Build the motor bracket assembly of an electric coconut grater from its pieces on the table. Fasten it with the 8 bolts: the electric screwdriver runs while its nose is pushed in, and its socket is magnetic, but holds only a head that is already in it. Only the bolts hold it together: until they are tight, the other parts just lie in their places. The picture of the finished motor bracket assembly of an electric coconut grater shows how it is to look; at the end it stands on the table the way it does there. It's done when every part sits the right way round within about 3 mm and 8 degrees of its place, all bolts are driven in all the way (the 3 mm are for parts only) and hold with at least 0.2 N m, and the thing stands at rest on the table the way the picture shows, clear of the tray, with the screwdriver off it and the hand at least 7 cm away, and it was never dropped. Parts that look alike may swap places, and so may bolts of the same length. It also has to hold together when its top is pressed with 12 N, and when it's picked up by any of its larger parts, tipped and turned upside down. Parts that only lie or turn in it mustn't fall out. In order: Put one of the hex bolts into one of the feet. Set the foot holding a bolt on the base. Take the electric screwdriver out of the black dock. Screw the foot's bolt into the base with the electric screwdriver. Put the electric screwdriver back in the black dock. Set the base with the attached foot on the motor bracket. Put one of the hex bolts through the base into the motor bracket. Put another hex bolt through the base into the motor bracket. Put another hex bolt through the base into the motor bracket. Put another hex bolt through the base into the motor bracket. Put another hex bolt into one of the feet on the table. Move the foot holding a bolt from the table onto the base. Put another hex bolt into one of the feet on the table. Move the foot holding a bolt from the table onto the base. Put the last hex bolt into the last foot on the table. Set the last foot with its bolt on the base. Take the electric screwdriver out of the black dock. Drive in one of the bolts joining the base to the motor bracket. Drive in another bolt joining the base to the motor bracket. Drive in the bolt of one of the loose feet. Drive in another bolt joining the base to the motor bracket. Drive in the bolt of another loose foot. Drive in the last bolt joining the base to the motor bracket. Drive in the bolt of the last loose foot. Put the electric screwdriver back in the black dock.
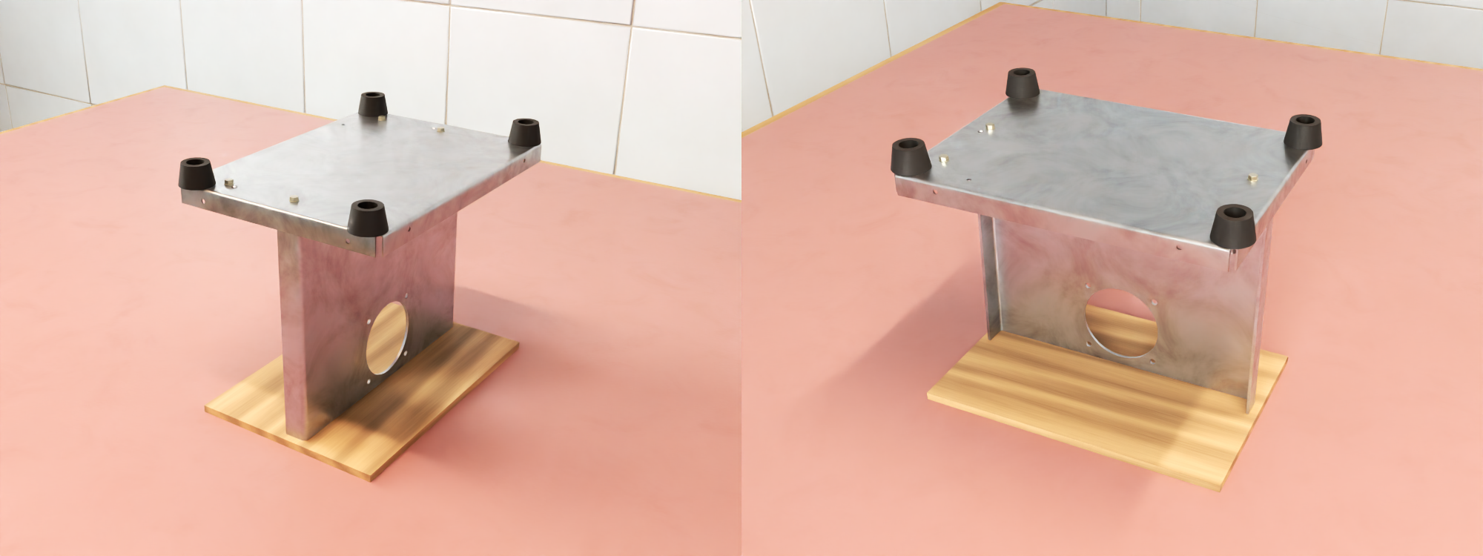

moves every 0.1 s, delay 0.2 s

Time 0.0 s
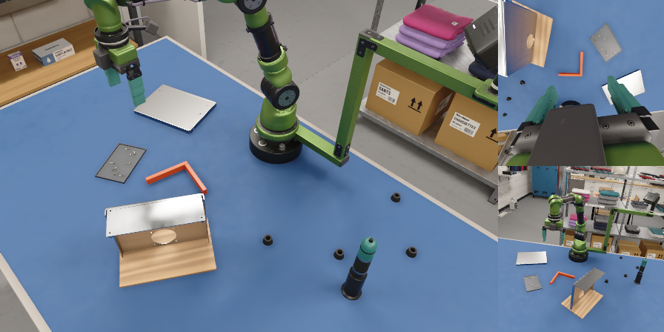C547 R432648442500600500429500571094e502602474

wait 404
R500499500
R500496501
R499496502500502500500
R496504504500505500500
R493515507500507500492
R491526512500511500500
R489533516500515500487
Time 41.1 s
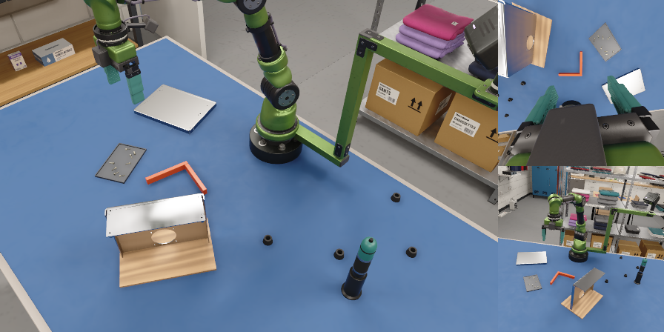C547 R430650444500600500434500575094e501602474

R488536517500518500500
R488535516500519500489
R489531515500520500500
R490526513500520500494
R491521510500519500500
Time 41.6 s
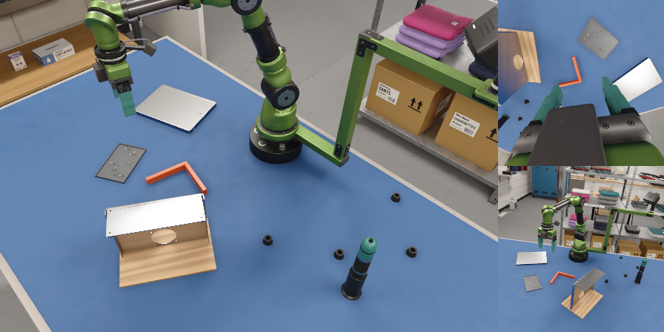C547 R424668452500600500461500592075e498603475

R492519509500519500495
R493516508500519501500
R494515508500520501494
R495515506500520500500
R494515507500519500494
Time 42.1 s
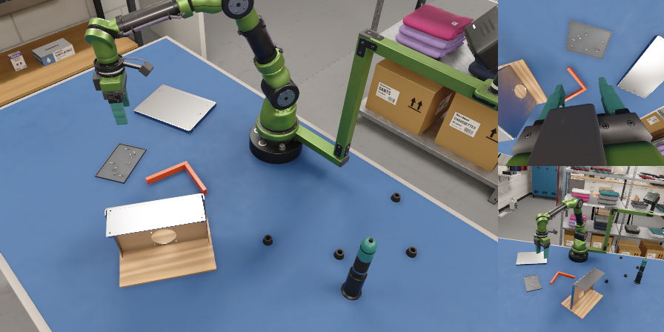C547 R420677457500600500492500600058e495605474

R494514506500519500500
R494514506500519500494
R495514506500519500500
R495514506500519500495
R495514506500520500500
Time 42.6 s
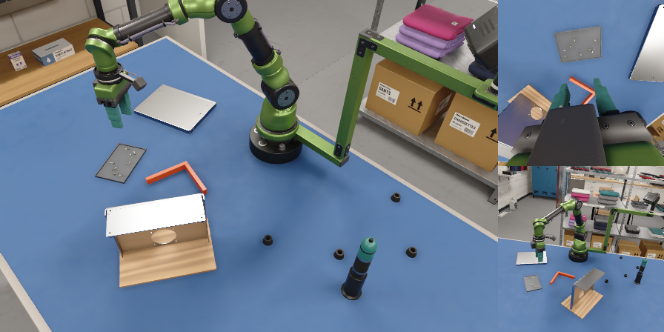C547 R417685460500600500528500596046e491607472

R495513505500520500494
R495513505500519500500
R496512506500519501494
R496512506500519501500
R496512506500519500494
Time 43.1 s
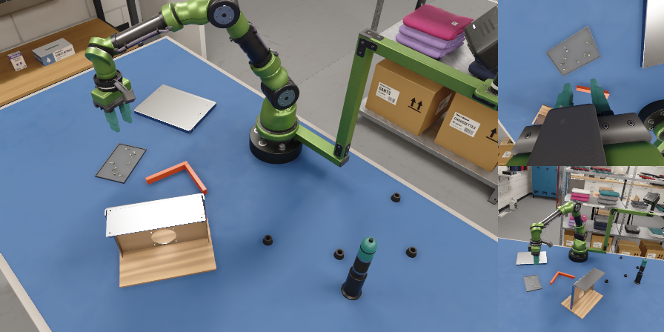C547 R415692463500600500561500580029e487609471

R496512505500519500500
R496511506500519500494
R496511505500519500500
R496510505500520500500
R497510503500520500500
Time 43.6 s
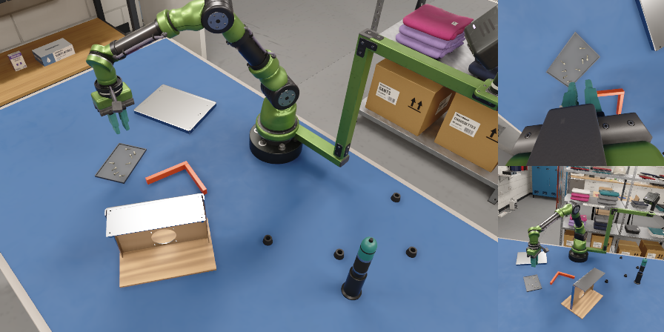C547 R412699466500600500587500550017e484611469

R497509504500519500500
R497510504500519500500
R497510504500519500503
R497510504500519500500
R496510504500519500500
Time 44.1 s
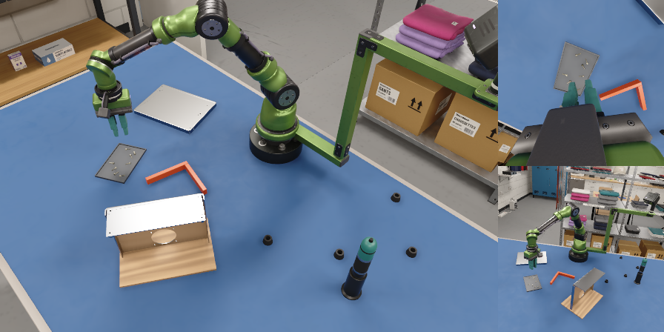C547 R411704468500600500598500519017e481614466

R496510504500520500500
R497510504500520500503
R497510504500519500495
R497510505500519500500
R497510504500519500500
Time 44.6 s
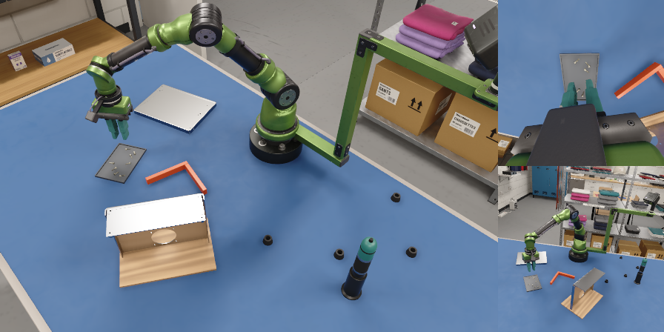C547 R409709470500600500599500483020e478617464

R496510504501519501505
R497510503501519501500
R497509503500520500500
R497509504500520500500
R496510504500519500500
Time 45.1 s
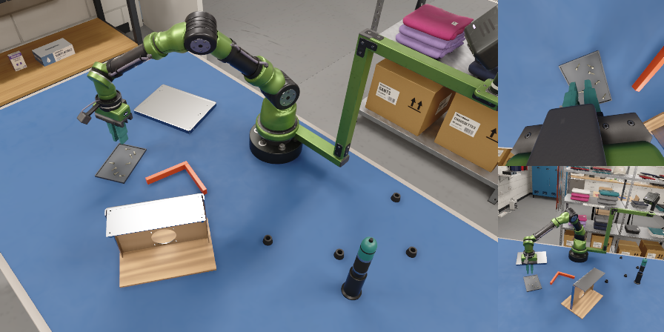C547 R407715472500600500586500450015e475621461

R496511504500519500500
R497510504500518500500
R498512502500515500500
R498514501500510500500
R499516502500505500500
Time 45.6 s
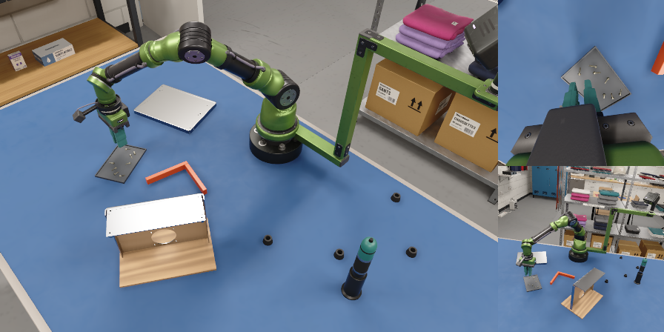C547 R405721474500600500562500422015e472626458

R500514501
R501508500
hold
hold
hold
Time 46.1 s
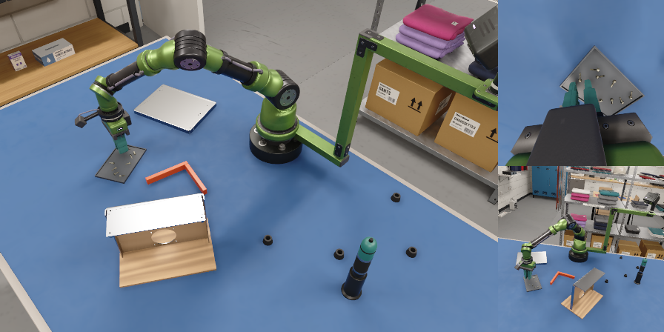C547 R405726475500600500559500419015e470629457

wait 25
R500502500
R500505500500498501500
R500506500
R500505500500498500485
R500503500
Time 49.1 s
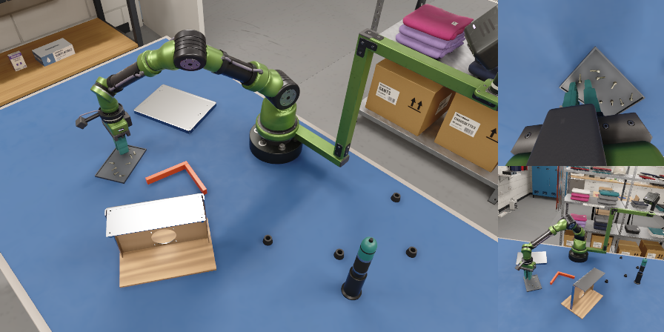C547 R405728475499600500560500420015e469629457

hold
hold
hold
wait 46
R500498500
R500494500
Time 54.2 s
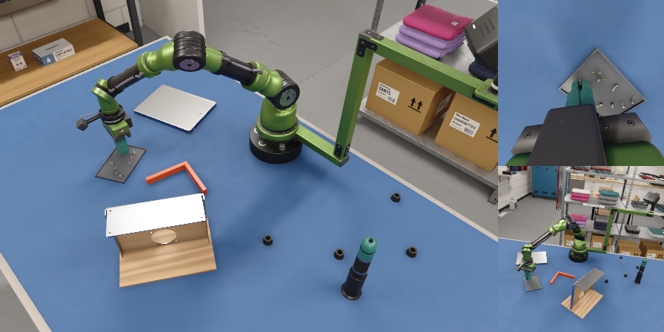C547 R405728475500600500561500421006e469629457

R502490498499498501500
R505488495499497502500
R508488491499495503500
R510490488498493504500
R514491484497491505500
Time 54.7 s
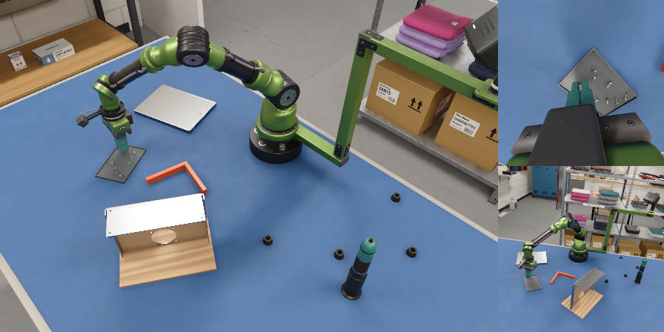C547 R407724473497600499564501423006e473625458

R518492479496488507500
R521491475495486508500
R523491472494485507500
R524490472493485507500
R524490472493484507500
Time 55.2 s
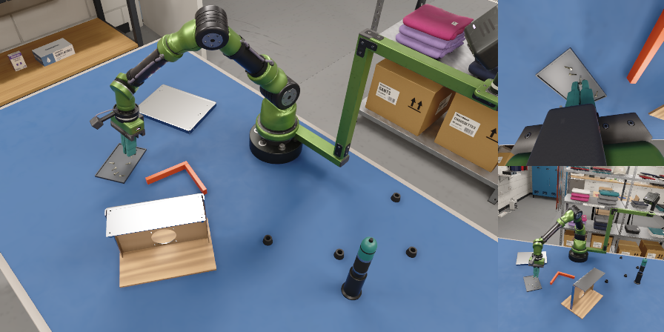C547 R417719461486598489579505439006e485613461

R524490472492484507500
R524491471492485507500
R525491471492485506500
R526493472492484505500
R526494472491484505500
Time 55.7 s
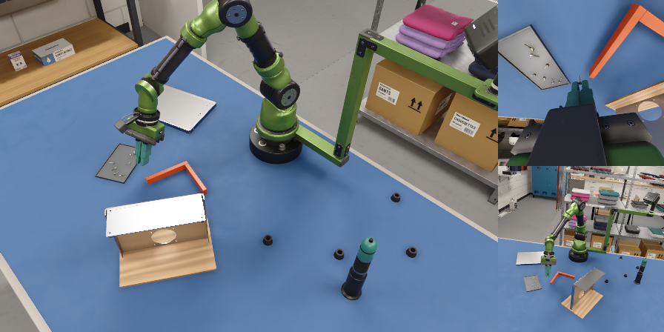C547 R430714446479593470593509463006e497605469

R526494473491484504500
R526493474492484503500
R526493474492484503500
R526495474492483502500
R526497475492483502500
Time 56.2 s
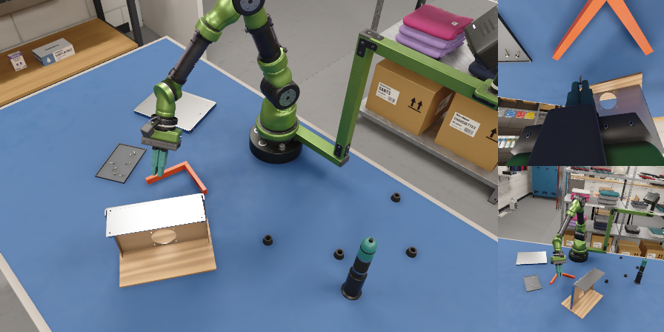C547 R446710431485585449599513493006e502602474

R527499476492483501500
R528499477492483501500
R530500478491483500500
R532500479491483500500
R534500479491484499500
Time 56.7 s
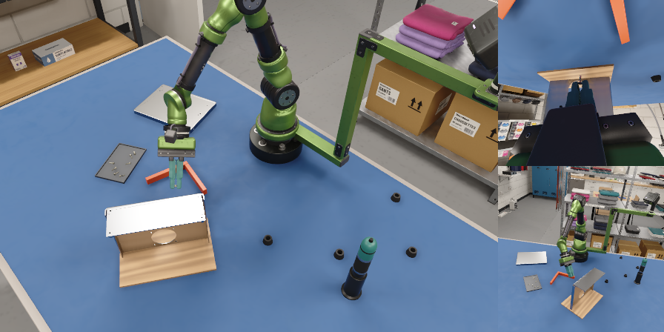C547 R459709419500577436597515519006e501602474

R536501478490484498500
R537503479489484498500
R538503481489485497500
R539503482489485496500
R540503482489485496500
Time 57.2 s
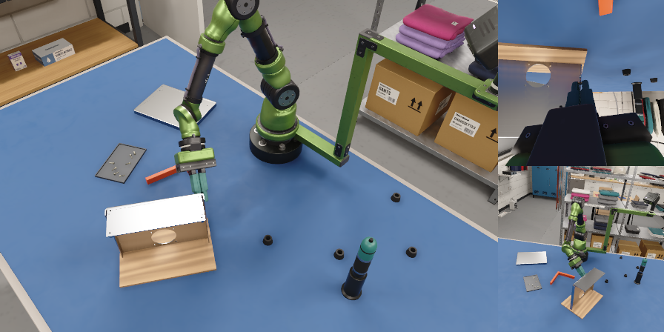C547 R481710408525562425587518545006e496605471

R538503484490487496500
R534503487492489496500
R525502491494491497500
R516501495496494498500
R508501497498497499500
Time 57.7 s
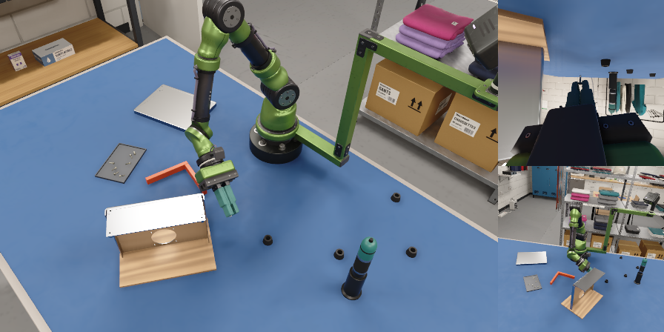C547 R497712401543549424578521558006e488610465

R503500499499499499500
hold
hold
hold
hold
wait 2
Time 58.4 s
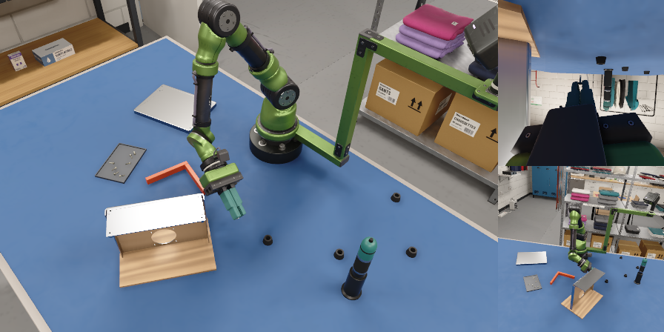C547 R499712400546546424577521560006e486611464

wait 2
R501500500
R504501499499499500500
R509502497498497499500
R517502494496494497500
R524502491495492496500
R528502490494490496500
R529503490493490495500
R524504492494492495500
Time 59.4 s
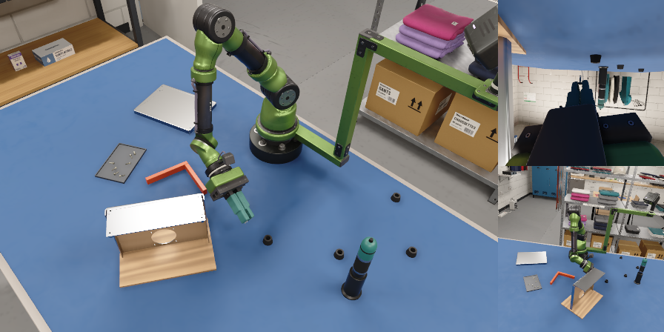C547 R507713397555540427572522566006e482616460

R519505494496493497500
R513507495497495498500
R509510496498497498500
R505510498
R502509500
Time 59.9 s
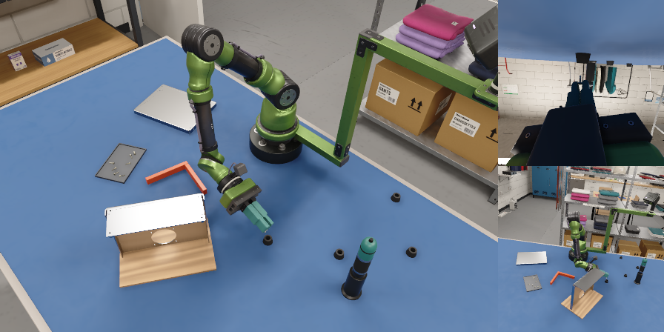C547 R518716394567529432564523573006e475625453

R500506501
hold
R500500500
hold
hold
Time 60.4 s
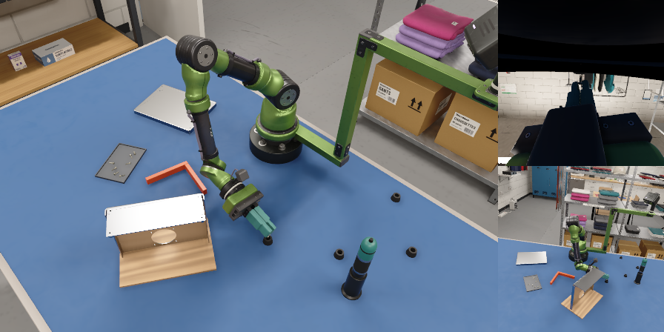C547 R519719394567529432564523573006e474627452

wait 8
R500501500
R500502499
R499504499
R500505500
R500504500
R500502500
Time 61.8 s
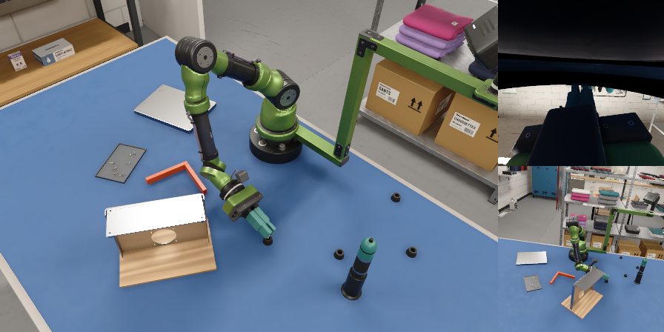C547 R519721394567529432564523573006e473628451

hold
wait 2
R500500500500499500516
hold
R500500500500500500500
hold
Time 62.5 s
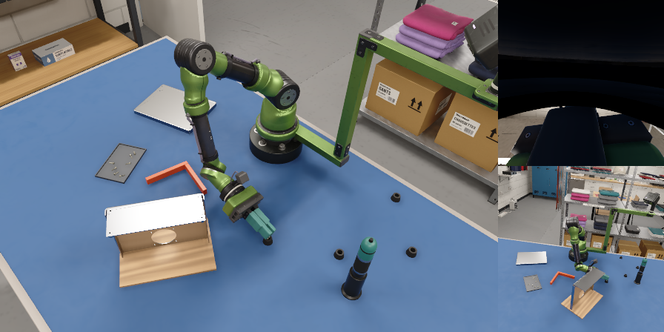C547 R519721394568529432564523574006e473629451

hold
hold
hold
hold
hold
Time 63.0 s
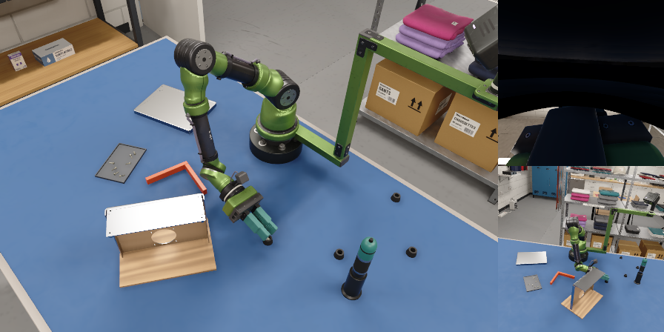C547 R519721394567529432564523573022e473629451

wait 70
R500497500
R500492500
R501489500502499502505
R501490500505499504500
R501495500508498508500
R501500500510497511500
R501503500512496513504
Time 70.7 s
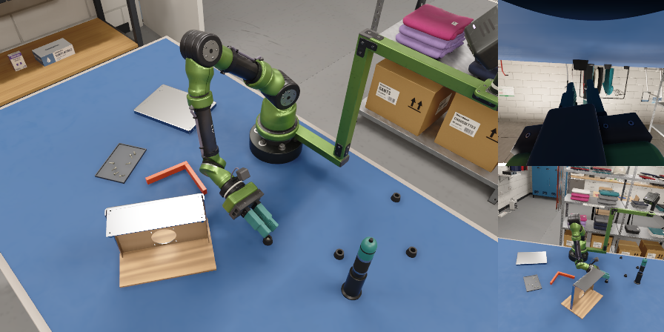C547 R519717394567535434562522575022e481620453

R500503500513496513500
R500503500513496514504
R500504500513495514500
R500503500512495514504
R499503501512496515500
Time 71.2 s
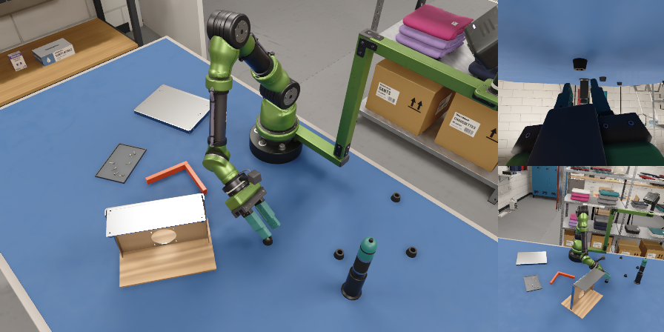C547 R520718394558566453549517585035e497610453

R499503501512496515503
R499503500511496515500
R498502501511496515500
R498502501511496515500
R498502501511496515500
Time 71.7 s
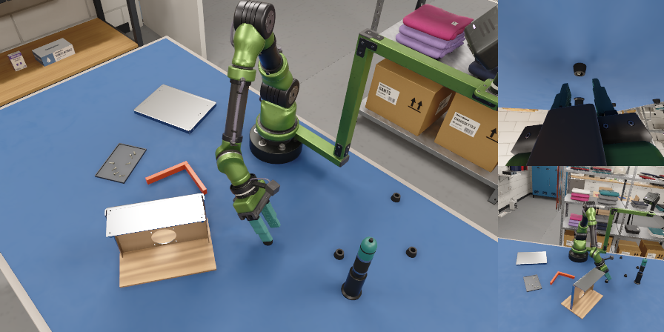C547 R519720394541586471539512591042e510606453

R498501501510496516500
R498500501510497516500
R498500500510497516500
R497502500509496515500
R497503501507497512500
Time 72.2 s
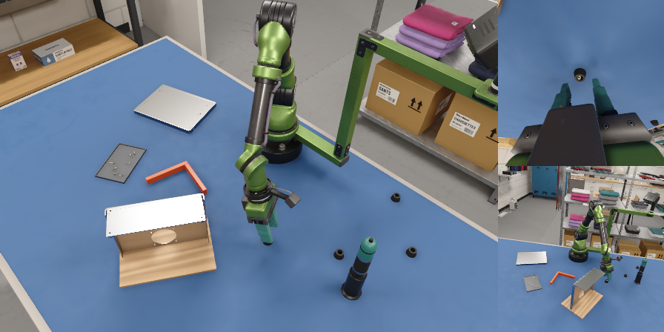C547 R518720394516598490530504595042e522606450

R498507501505498508500
R499511500503499504500
R500511500
hold
hold
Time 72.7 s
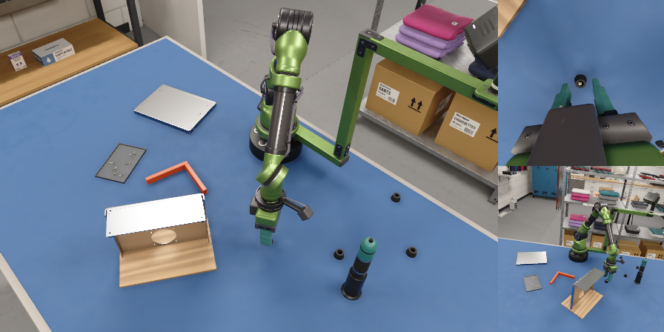C547 R517724394500600501526499597042e527609445

hold
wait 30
R500503500
R499507500
R499509500
R500509499
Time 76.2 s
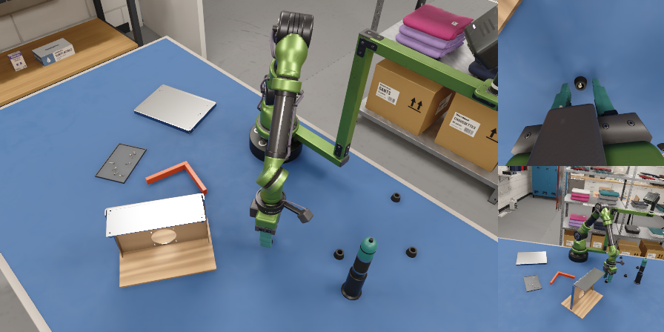C547 R517725394500600500526499597042e527609444

R500506499
hold
hold
R500500500500500500460
R500500500500500500460
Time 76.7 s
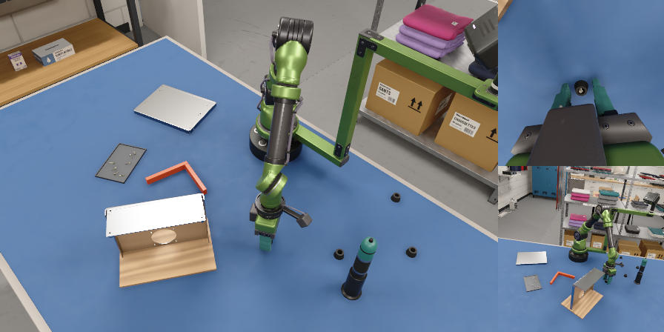C547 R517728394500600501526499597042e527611442

R500500500500500500460
hold
hold
R500500500500500500472
hold
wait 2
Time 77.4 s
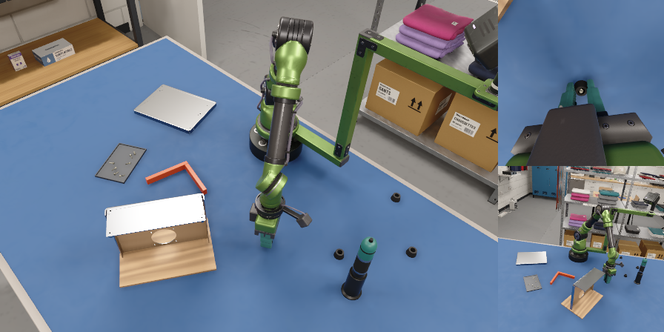C547 R517728394500600500526499597023e527611442

hold
hold
hold
hold
hold
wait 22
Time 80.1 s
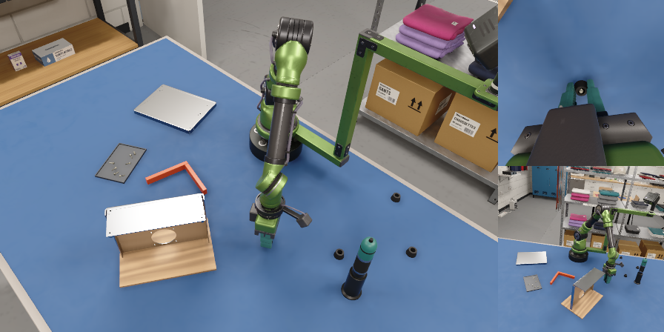C547 R517728394500600500526499597023e527611442

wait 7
R500495501
R500489501
R497482504500498500500
R492479509500496500500
R484482519500492500500
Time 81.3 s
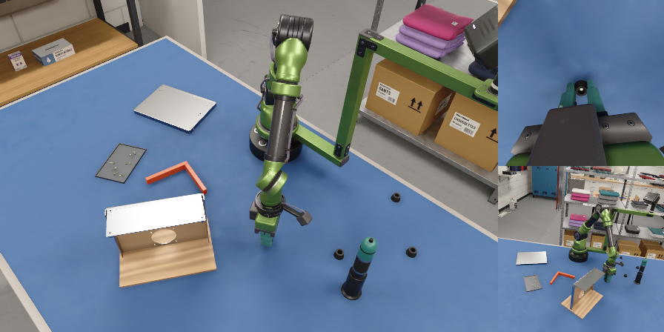C547 R517724395500600500525500597023e527608445

R477487528501488500500
R471490535501485500500
R468491540501483500500
R466491542501483501500
R464492541501483501500
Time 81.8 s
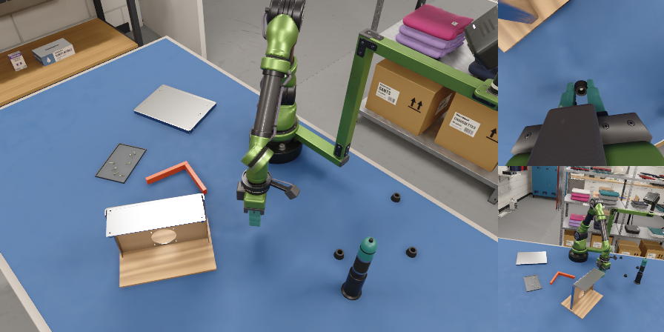C547 R504717410500600500502500600023e521602459

R463493541501484500500
R463494541501486500500
R464494540501487501500
R464495540501489501500
R463497539501491500500
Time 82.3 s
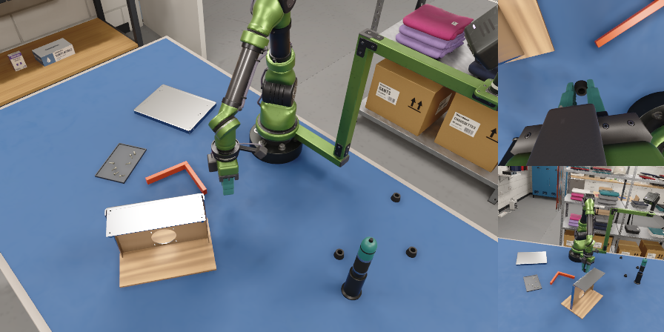C547 R484713432499600501474499597023e518599472

R462498539501492500500
R461500539501494501500
R461501539501495501500
R461501539501496501500
R461501540501497501500
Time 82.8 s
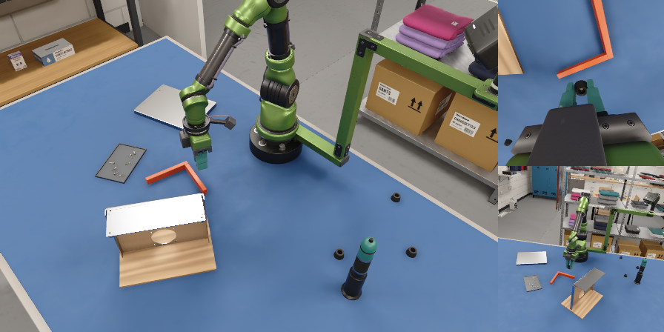C547 R464712452499600502462498592023e514599475

R462502541501496501500
R463503542500495500500
R463503542500495500500
R464503542501494501500
R466503542501493501500
